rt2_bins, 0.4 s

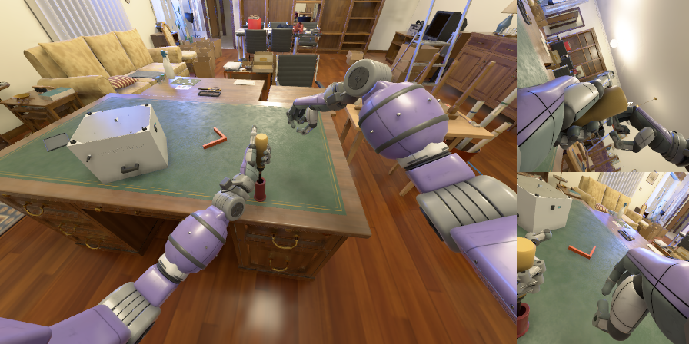R 656 -43 248, 0 21 -98, 74 65 14, 2, tips 18 35 106, 18 59 108, 6 43 74, -10 40 66. L 587 9 242, 38 -85 37, -90 -43 -6, 0, tips 66 -95 79, 21 -32 76, 5 -28 62, -11 -27 53. Base. Head 7 45. Camera 172 11 541, 70 9 -71, 13 -99 0

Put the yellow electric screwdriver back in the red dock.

0 128 128 128 128 128 128 251 128 128 128 128 128 128 128 128 128 128 128 128 128 128 120 128 128 128 255 128 128 128 128 128 128 128 128 128 128 128 128 128 128 128 128 128
